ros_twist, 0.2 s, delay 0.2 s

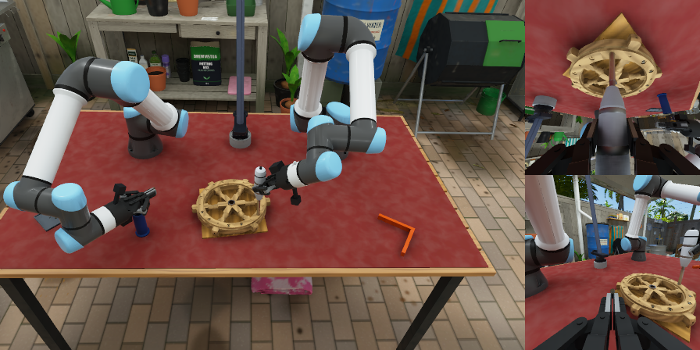R 507 -293 150, -77 63 -10, 63 77 0, 2. L 499 80 189, -42 -64 -65, 83 -56 2, 37. Camera 1388 25 1001, -76 5 -65, 3 100 4

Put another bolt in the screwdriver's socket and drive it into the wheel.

right_twist: {linear: {x: 0.000, y: 0.000, z: 0.000}, angular: {x: 0.00, y: 0.00, z: 0.00}}
right_gripper: {position: 0.000}
left_twist: {linear: {x: -0.002, y: -0.001, z: 0.010}, angular: {x: 0.01, y: 0.00, z: 0.10}}
left_gripper: {position: 0.027}
